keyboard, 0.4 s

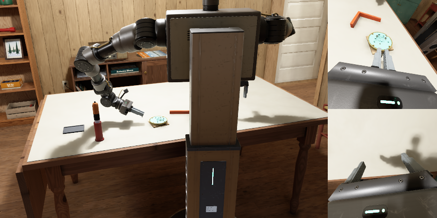R 405 627 1624, 0 100 0, 93 0 36, 103. L -146 687 1560, 90 41 -11, -10 -5 -99, 8. Base. Camera 1509, -1 39 92, 100 3 0

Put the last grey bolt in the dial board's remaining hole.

L> d52 f7 s1 i1 e1 l9 x3
